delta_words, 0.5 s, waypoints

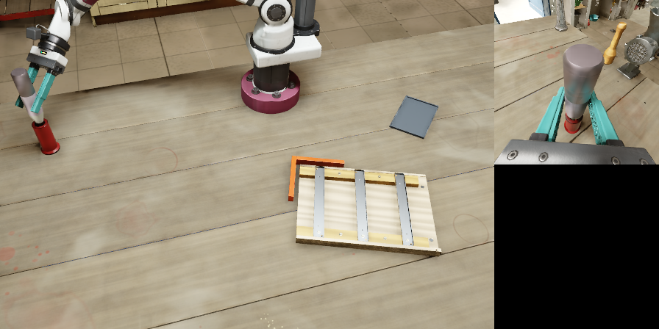R -520 750 873, -35 55 -76, -91 0 42, 36. Camera 1668, 0 74 67, 100 0 0

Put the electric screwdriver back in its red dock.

R left 1 down 14 tipaway 0 close 36
